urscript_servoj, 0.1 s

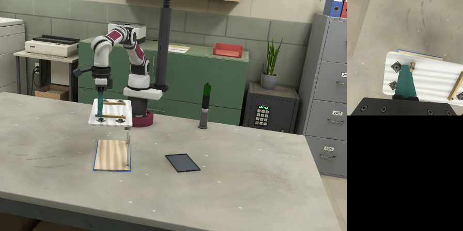R joints 0 50 48 -30 99 -144, 530 3 210, 0 0 -100, -92 -40 0, 0. Camera 1778 473 669, -94 -15 -32, -19 98 9
servoj([-0.0014, 0.8663, 0.8416, -0.5163, 1.7192, -2.5095])
rq_move(255)

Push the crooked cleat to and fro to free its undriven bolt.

servoj([-0.0016, 0.8675, 0.8501, -0.5113, 1.7068, -2.5035])
rq_move(254)
